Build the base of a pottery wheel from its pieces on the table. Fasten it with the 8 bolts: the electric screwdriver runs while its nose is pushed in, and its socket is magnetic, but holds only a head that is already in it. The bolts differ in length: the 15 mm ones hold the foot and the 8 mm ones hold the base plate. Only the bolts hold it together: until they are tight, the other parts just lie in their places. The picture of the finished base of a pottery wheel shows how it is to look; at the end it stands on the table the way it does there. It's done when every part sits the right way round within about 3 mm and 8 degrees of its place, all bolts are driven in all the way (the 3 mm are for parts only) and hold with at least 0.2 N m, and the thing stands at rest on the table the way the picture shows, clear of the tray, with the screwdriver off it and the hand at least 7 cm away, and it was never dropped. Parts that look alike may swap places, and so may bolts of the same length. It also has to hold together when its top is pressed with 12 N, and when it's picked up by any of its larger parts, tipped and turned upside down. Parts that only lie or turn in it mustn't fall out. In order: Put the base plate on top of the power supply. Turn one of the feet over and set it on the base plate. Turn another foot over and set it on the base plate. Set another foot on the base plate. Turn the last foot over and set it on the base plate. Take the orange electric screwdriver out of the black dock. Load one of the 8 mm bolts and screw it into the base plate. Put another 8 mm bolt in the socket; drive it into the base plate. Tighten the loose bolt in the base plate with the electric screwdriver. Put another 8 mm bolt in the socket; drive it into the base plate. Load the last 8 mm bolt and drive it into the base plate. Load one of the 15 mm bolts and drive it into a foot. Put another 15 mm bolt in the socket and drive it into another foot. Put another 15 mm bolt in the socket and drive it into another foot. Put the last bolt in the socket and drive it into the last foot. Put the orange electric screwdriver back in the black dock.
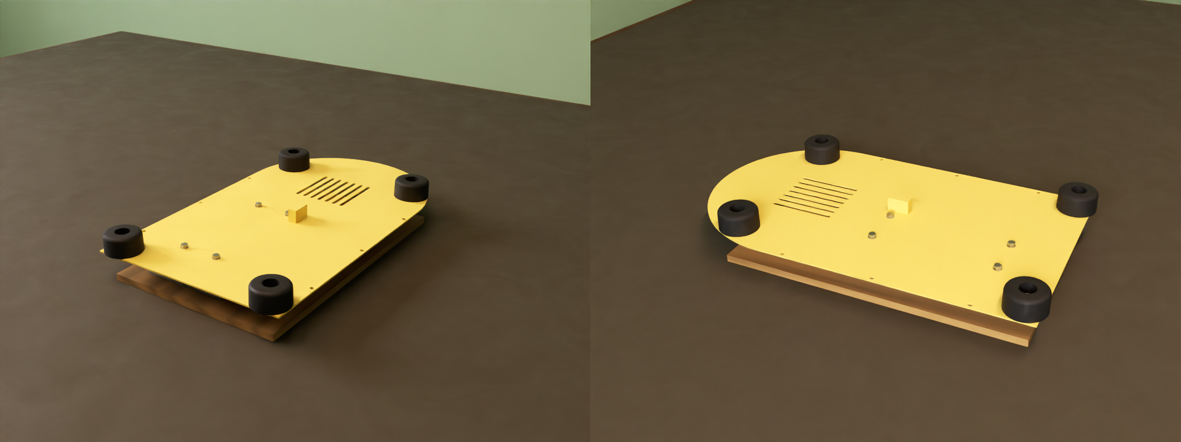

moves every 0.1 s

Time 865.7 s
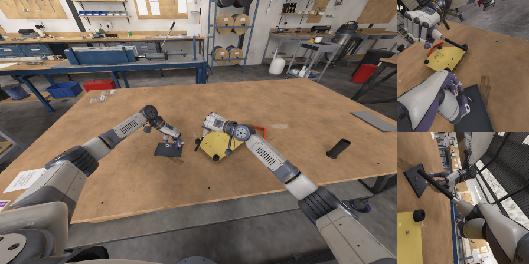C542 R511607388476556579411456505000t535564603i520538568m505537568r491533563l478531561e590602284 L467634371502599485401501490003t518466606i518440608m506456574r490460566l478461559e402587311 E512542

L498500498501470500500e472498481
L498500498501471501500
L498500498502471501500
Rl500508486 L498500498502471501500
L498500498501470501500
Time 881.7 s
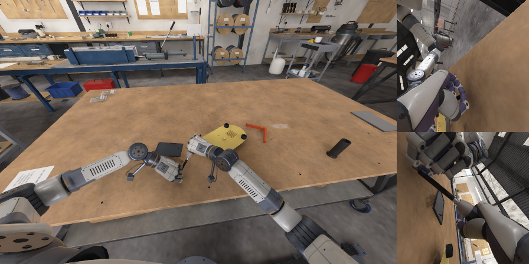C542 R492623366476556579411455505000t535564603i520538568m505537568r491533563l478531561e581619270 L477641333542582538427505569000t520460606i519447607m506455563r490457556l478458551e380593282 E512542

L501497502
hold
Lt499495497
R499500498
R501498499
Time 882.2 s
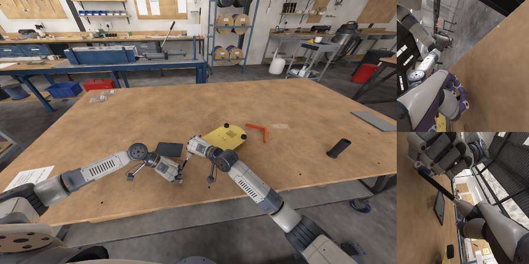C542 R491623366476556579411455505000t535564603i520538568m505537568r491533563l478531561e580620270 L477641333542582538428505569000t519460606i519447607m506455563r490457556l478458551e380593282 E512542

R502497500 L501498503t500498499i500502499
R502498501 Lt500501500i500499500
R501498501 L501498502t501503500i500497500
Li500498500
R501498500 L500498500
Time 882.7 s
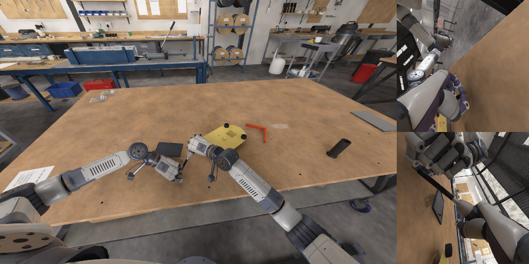C542 R492622366476556579411455505000t535564603i520538568m505537567r491533563l478531561e581619270 L478640334542582539427505569000t519461606i519446607m506455563r490457556l478458551e380594282 E512542

R501498500 L500498500t500504500i500496500
R502497501 L500496500t499504500i499494500m500501505r500502504l501501504
R503495503 L500493500i498493501m500502507r500501504l500501503
R504494504 L500488499t498502501m500502507r500502507l501502506e498492503
R504493505 L501483499i500499501m500500506l500500503
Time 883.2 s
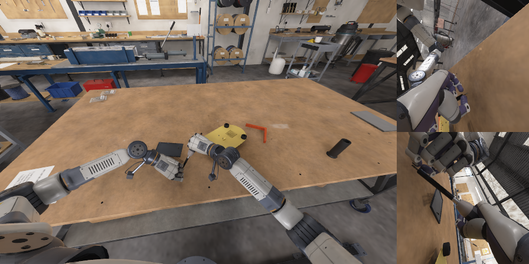C542 R493621367476556579411455505000t535564603i520538568m505537567r491533563l478531561e582618271 L478638334542582539427505569003t519465606i518439607m506456568r490459560l478459554e380592282 E512542

R504494504i502508489 L501479500i500501500m500500502r500501505l500500503
R503496503 L500478500i500502500m500500502r500500502l500500502
R502497501 L499483500m500500502r500500502
R501498500 Ll501501502
Ri501509490 Lm500500502
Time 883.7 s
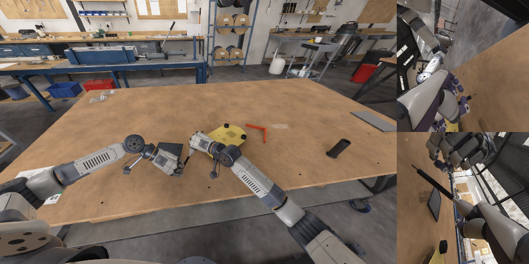C542 R494619369476556579411456505000t535564603i521538567m505537567r491533563l478531561e583617272 L478629334542582539427505569003t517466607i518439608m506457573r490460565l478460558e379589284 E512542

hold
Ri500509490
hold
hold
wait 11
R501498501
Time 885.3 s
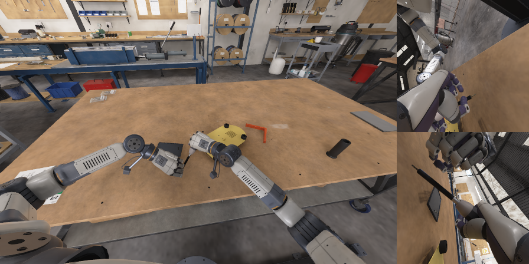C542 R494619369476556579411455505000t535564603i520538567m505537567r491533563l478531561e583617272 L478629334542582539427505569003t517466607i518440608m506457574r490460566l479461559e379589284 E512542

R504495503500501499500
R509489507501502497500
R514482513502504495500
R520476519503506494500
R526473524504507492500e499492511
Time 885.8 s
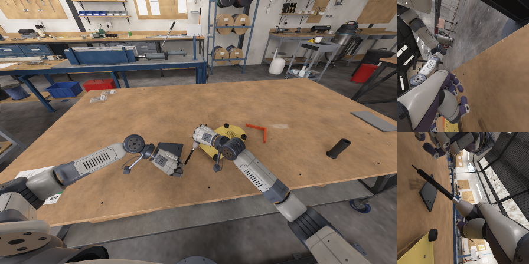C542 R501612375485554583408461509000t535564603i520538567m505537567r491533563l478531561e583615275 L478629334542582539427505569003t517466607i518440608m506457574r490460566l479461559e379589284 E512542

R530474528504508490500
R533477531505510489500
R534481532506511489500
R535484533506511488500r498510489
R534486533506510488500
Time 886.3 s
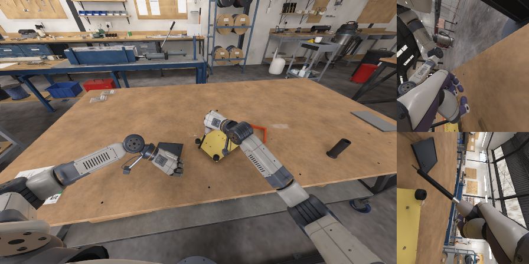C542 R519602391510546588405478522000t535564603i520538567m505537567r491533563l478531561e583609281 L478629334542582539427505569003t517466607i518440608m506457574r490460566l479461559e379589284 E512542

R534487534506511488500
R535486535507511488500l500508485
R534485536507511488500
R533484536507511487500
R532484535506512487500
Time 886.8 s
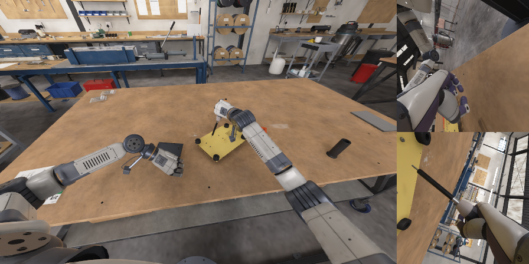C542 R537594409535530589408495538000t535564603i520538567m505537567r490532563l478531561e581601289 L478629334542582539427505569003t517466607i518440608m506457574r490460566l479461559e379589284 E512542

R532483535507512487500
R532483536507512487500
R531485536507511487500
R527489532506510489500r499511490
R521496526505509491500
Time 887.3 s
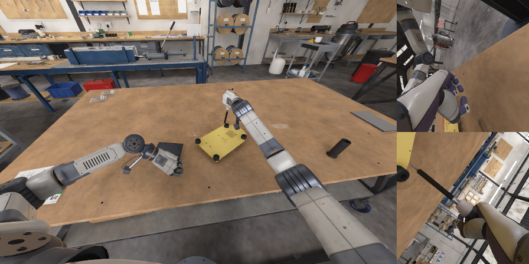C542 R553587426556511582417509555000t535564603i520538567m505537567r491533563l478531561e573591297 L478629333542582539427505569003t517466607i518440608m506457574r490460566l479461559e379589284 E512542

R515502519504506493500l500508486
R508507512502504496500
R504508505501502498500i501509490
R500507501
hold
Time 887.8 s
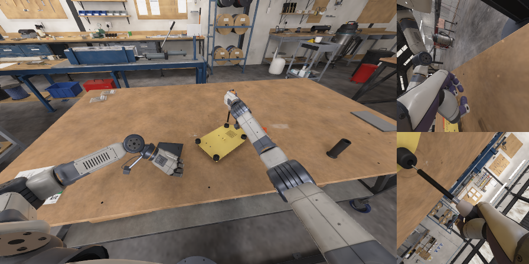C542 R556590430560505580420512559000t535564603i520538567m505537567r491533564l478531561e567589299 L478629333542582539427505569003t517466607i518440608m506457574r490460566l479461559e379589284 E512542

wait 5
Rr499510489
hold
hold
hold
R500500500
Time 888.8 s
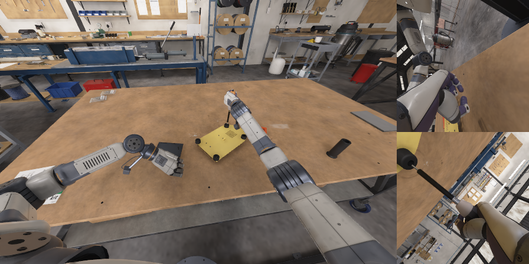C542 R556590430560505580420512559000t535564603i520538567m505537567r491533563l478531561e567589299 L478629334542582539427505569003t517466607i518440608m506457574r490460566l479461559e379589284 E512542

R499502500500500501500
R499505500
R498508500e500500500
R499508500
R500506500
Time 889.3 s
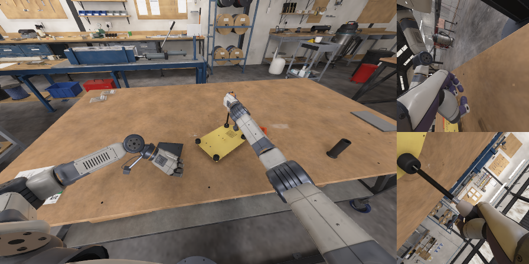C542 R556593430560505580420511559000t535564603i520538567m505537567r491533563l478531561e566590299 L478629333542582539427505569003t517466607i518440608m506457574r490460566l479461559e379589284 E512542

R500504500
R499503500l501508486
hold
Rr498510489
hold
hold
Rl500508486
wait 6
Rr499511490
hold
hold
hold
hold
hold
R500500500
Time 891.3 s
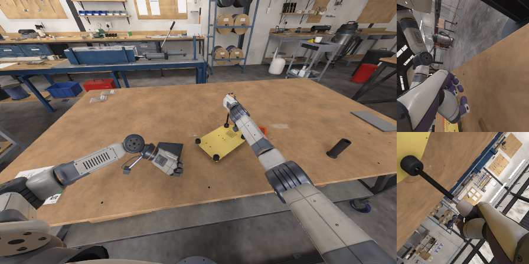C542 R556594431560505580420511559000t535564603i520538567m505537567r491533564l478531561e566590299 L478629334542582539427505569003t517466607i518440608m506457574r490460566l479461559e379589284 E512542

R500501500
R500502500
R500502500e504498500
R500502500
hold
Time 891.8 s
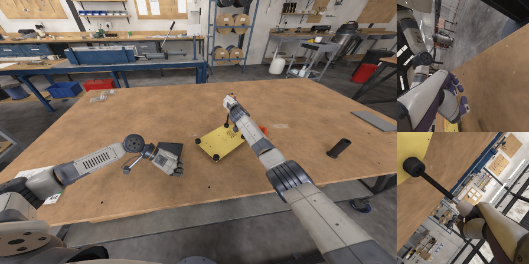C542 R556595431560505580420511559000t535564603i520538567m505537567r491533564l478531561e566590299 L478629333542582539427505569003t517466607i518440608m506457574r490460566l479461559e379589284 E512542

R500501500
R500501500r499510489
R500502500
hold
hold
hold
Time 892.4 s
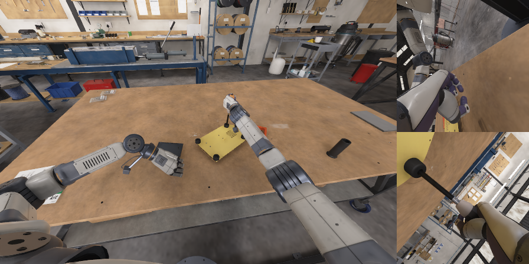C542 R556596431560505580420511559000t535564603i520538567m505537567r491533563l478531561e566590299 L478629334542582539427505569003t517466607i518440608m506457574r490460566l479461559e379589284 E512542

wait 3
Rr498510489
hold
Ri500509491l499508487
hold
hold
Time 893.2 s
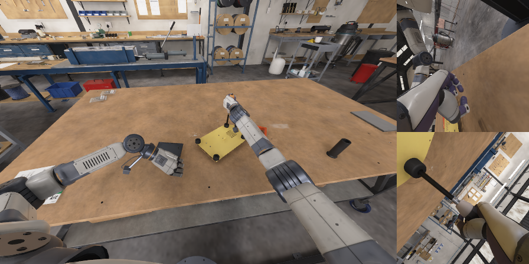C542 R556596431560505580420511559000t535564603i520538568m505537567r490533563l478531561e566590299 L478629334542582539427505569003t517466607i518440608m506457574r490460566l479461559e379589284 E512542

hold
R501500500i501509490
R502500501l500508486
hold
R500500501l501508486
R499500500r499511489
R500500498
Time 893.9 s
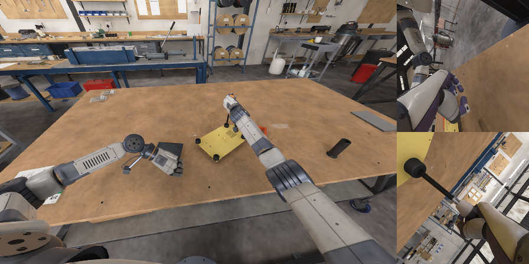C542 R556596431560506580420511559000t535564603i520538568m505537567r490533563l478531561e566589300 L478629334542582539427505569003t517466607i518440608m506457574r490460566l479461559e379589284 E512542

R501500498
R502500501i501509490
R500500503
R498500501m500509491
R498500499
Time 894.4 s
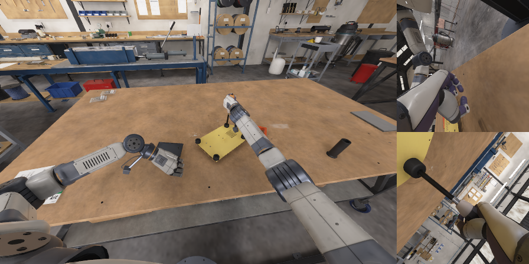C542 R556596431560506580420511559000t535564603i520538568m506537568r491533563l478531561e566589300 L478629334542582539427505569003t517466607i518440608m506457574r490460566l479461559e379589284 E512542

R500500499
R501500500
hold
hold
hold
hold
Rl500508486
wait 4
Rm499509490
Rr499511490
Ri502509489
R500499500
R500497499
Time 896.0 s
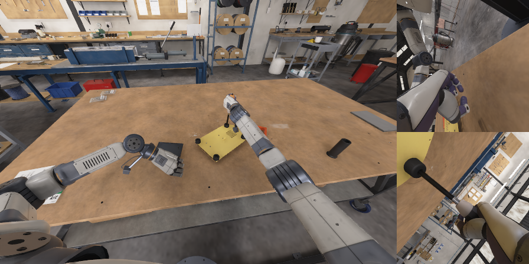C542 R556596431560505580420511559000t535564603i521538567m505537567r491533564l478531561e566589299 L478629334542582539427505569003t517466607i518440608m506457574r490460566l479461559e379589284 E512542

R500495499
hold
R500497500500499500500i501509490r499510489
hold
R501500500m500509490
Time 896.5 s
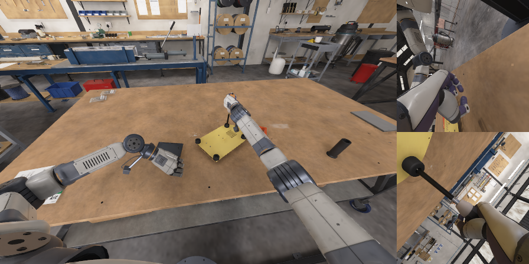C542 R556595431559505580420511559000t535564603i520538567m505537567r491533563l478531561e567589299 L478629334542582539427505569003t517466607i518440608m506457574r490460566l479461559e379589284 E512542

R501501500
R500502500i500509490
hold
R500501500
Rr498510489
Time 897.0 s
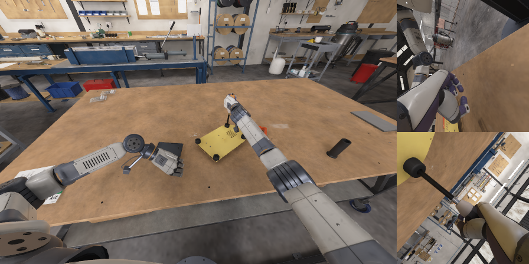C542 R556596431559505580420511559000t535564603i520538568m505537567r491533563l478531561e567589299 L478629334542582539427505569003t517466607i518440608m506457574r490460566l479461559e379589284 E512542

R500500500
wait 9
Ri501509490l500508485
hold
Rr499511489
R498500500
R496500501m500509491
R498500500
R502500499
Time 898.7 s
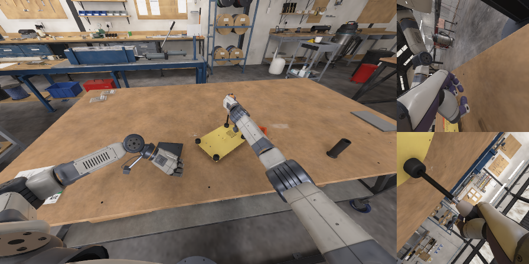C542 R556596431559505580420511559000t535564603i520538567m506537567r491533563l478531561e566589299 L478629334542582539427505569003t517466607i518440608m506457574r490460566l479461559e379589284 E512542

R502500501e502496501
R500500503
R498500500e501496501
R498500497l500508486
R501500498
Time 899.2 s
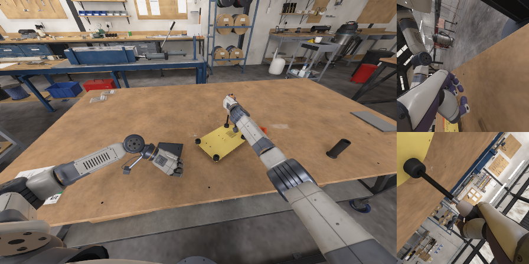C542 R556596431559505580420511558000t535564603i520538568m506537567r491533563l478531561e567589299 L478629334542582539427505569003t517466607i518440608m506457574r490460566l479461559e379589284 E512542

R504500500
R502500501
R500500501m499509491
hold
hold
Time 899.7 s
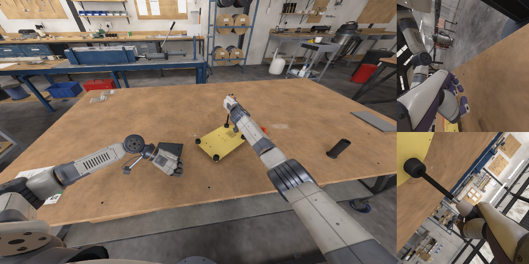C542 R556596431559505580420511559000t535564603i520538567m505537567r491533563l478531561e567589300 L478629334542582539427505569003t517466607i518440608m506457574r490460566l479461559e379589284 E512542

hold
hold
hold
hold
hold
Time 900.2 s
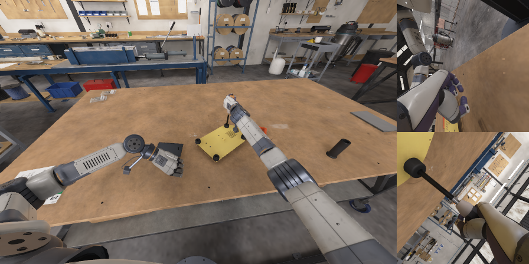C542 R556596431559505580420511559000t535564603i520538567m505537567r491533563l478531561e567589300 L478629334542582539427505569003t517466607i518440608m506457574r490460566l479461559e379589284 E512542

hold
hold
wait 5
R500500500
R500502500
R500503500m500509490
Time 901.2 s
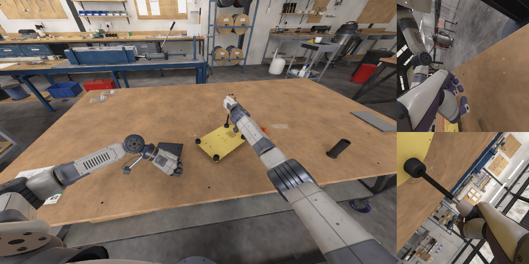C542 R556596431559505580420511559000t535564603i520538567m505537567r491533563l478531561e567589300 L478629334542582539427505569003t517466607i518440608m506457574r490460566l479461559e379589284 E512542

R500505501
R501506501
R501507501
Rr499511490
hold
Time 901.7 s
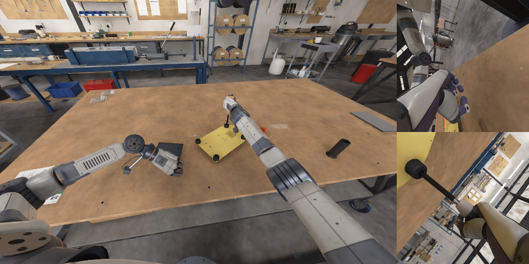C542 R556597432559506581419511558000t535564603i520538567m505537567r491533563l478531561e567588300 L478629334542582539427505569003t517466607i518440608m506457574r490460566l479461559e379589284 E512542

hold
hold
Rl501508486
R500502499i502509490
R500500499m500509491
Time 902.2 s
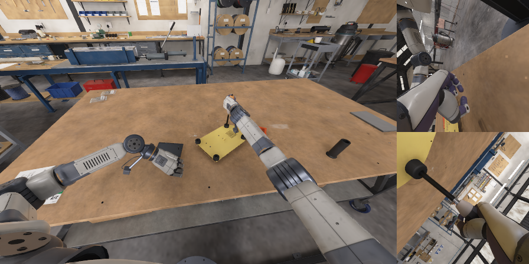C542 R556597432559506581419511558000t535564603i520538568m505537567r491533563l478531561e567588300 L478629334542582539427505569003t517466607i518440608m506457574r490460566l479461559e379589284 E512542

R500500499
Rr498510489
R500501499i501509490l500508486
hold
R500501500
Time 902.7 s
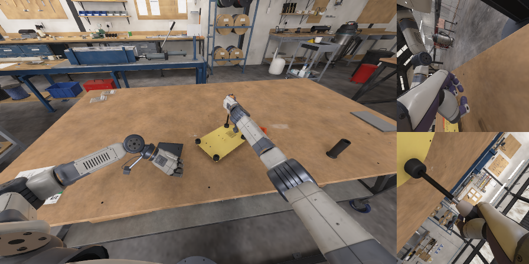C542 R556597431559505580420511559000t535564603i521538567m506537567r491533563l478531561e567589300 L478629334542582539427505569003t517466607i518440608m506457574r490460566l479461559e379589284 E512542

hold
Ri500509490
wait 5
R501503501
R501505501
hold
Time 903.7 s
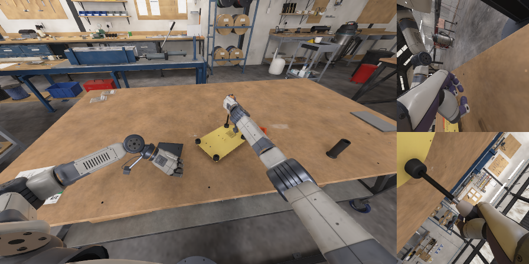C542 R556597432559506580420511558000t535564603i520538567m506537567r490533563l478531561e567588300 L478629334542582539427505569003t517466607i518440608m506457574r490460566l479461559e379589284 E512542

R501505500
R501505500m499509491
R501506500r499511490
Ri501509490
R501505501
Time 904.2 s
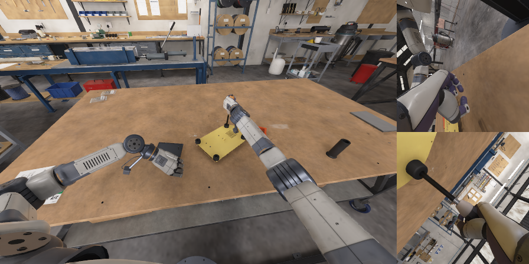C542 R556598432559506581419511558000t535564603i520538568m505537568r491533563l478531561e567588300 L478629334542582539427505569003t517466607i518440608m506457574r490460566l479461559e379589284 E512542

hold
hold
hold
hold
hold
